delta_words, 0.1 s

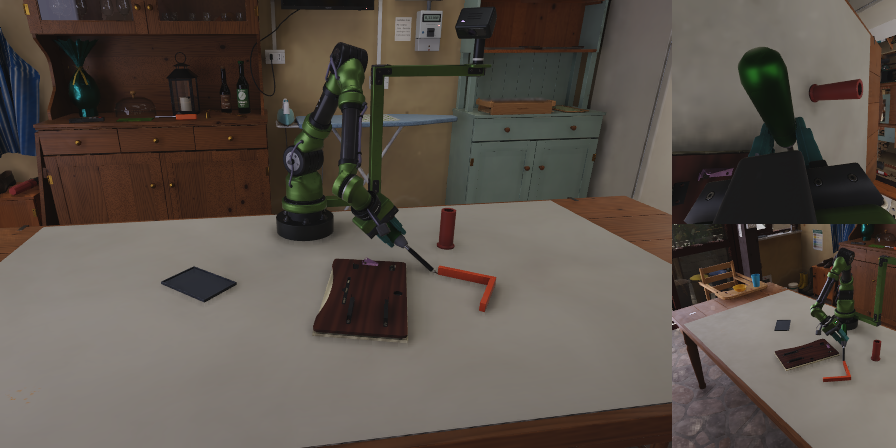R 146 439 1052, 55 72 43, 69 -68 25, 33. Camera 507, 0 36 93, 100 0 0

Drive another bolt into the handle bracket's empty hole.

R up 1 tipleft 1 close 33
